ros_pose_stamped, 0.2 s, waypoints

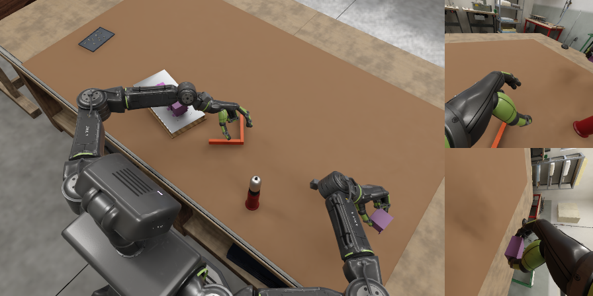R 557 -409 888, -9 -70 -71, 99 -13 0, 47, tips 15 14 124, 24 76 125, 6 76 126, -10 43 56, -22 42 51. L 552 105 875, -16 -69 -71, -97 25 -1, 75, tips 15 -2 124, 24 -92 126, 7 -92 125, -10 -40 66, -21 -39 59. Base. Camera -34 -308 1863, 42 35 -84, 63 -77 0
right_pose: {position: {x: 0.5574, y: -0.4091, z: 0.8880}, orientation: {x: 0.695, y: 0.611, z: -0.285, w: 0.252}}
right_gripper: {position: 0.0468}
right_thumb: {thumb_x: 0.0154, thumb_y: 0.0141, thumb_z: 0.1242}
right_index: {index_x: 0.0241, index_y: 0.0758, index_z: 0.1251}
right_middle: {middle_x: 0.0063, middle_y: 0.0759, middle_z: 0.1256}
right_ring: {ring_x: -0.0098, ring_y: 0.0434, ring_z: 0.0556}
right_little: {little_x: -0.0219, little_y: 0.0422, little_z: 0.0510}
left_pose: {position: {x: 0.5516, y: 0.1052, z: 0.8750}, orientation: {x: 0.566, y: -0.731, z: 0.239, w: 0.297}}
left_gripper: {position: 0.0751}
left_thumb: {thumb_x: 0.0151, thumb_y: -0.0017, thumb_z: 0.1245}
left_index: {index_x: 0.0238, index_y: -0.0919, index_z: 0.1255}
left_middle: {middle_x: 0.0067, middle_y: -0.0915, middle_z: 0.1253}
left_ring: {ring_x: -0.0099, ring_y: -0.0404, ring_z: 0.0655}
left_little: {little_x: -0.0215, little_y: -0.0392, little_z: 0.0594}
base: {forward: 0.0000, left: 0.0000, turn_left: 0.000}

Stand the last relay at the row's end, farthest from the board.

right_pose: {position: {x: 0.5568, y: -0.4094, z: 0.9372}, orientation: {x: 0.695, y: 0.610, z: -0.287, w: 0.252}}
right_gripper: {position: 0.0321}
right_thumb: {thumb_x: 0.0162, thumb_y: 0.0275, thumb_z: 0.1223}
right_index: {index_x: 0.0235, index_y: 0.0689, index_z: 0.1241}
right_middle: {middle_x: 0.0059, middle_y: 0.0689, middle_z: 0.1241}
right_ring: {ring_x: -0.0099, ring_y: 0.0436, ring_z: 0.0554}
right_little: {little_x: -0.0216, little_y: 0.0422, little_z: 0.0511}
left_pose: {position: {x: 0.5516, y: 0.1054, z: 0.8747}, orientation: {x: 0.566, y: -0.731, z: 0.239, w: 0.298}}
left_thumb: {thumb_x: 0.0152, thumb_y: -0.0018, thumb_z: 0.1245}
left_index: {index_x: 0.0237, index_y: -0.0924, index_z: 0.1252}
left_middle: {middle_x: 0.0068, middle_y: -0.0913, middle_z: 0.1252}
left_ring: {ring_x: -0.0100, ring_y: -0.0407, ring_z: 0.0651}
left_little: {little_x: -0.0214, little_y: -0.0392, little_z: 0.0595}
base: {forward: 0.0000, left: 0.0001, turn_left: 0.000}
